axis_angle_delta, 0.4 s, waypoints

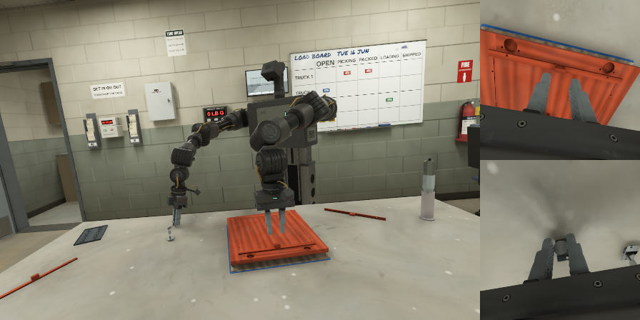R 702 -182 24, 20 -6 -98, 29 96 0, 20. L 677 315 101, 0 0 -100, 71 -71 0, 28. Base. Camera 1219 662 428, -75 -64 -16, -64 77 -9

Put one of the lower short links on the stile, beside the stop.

right position: 0.0 0.0 0.8; rotation: -0.03 -0.91 0.42 0.1; gripper: 0.0
left position: -0.5 -1.5 0.8; rotation: 0.01 0.04 1.00 1.0; gripper: 3.1
base: 0.0 0.0 0.0
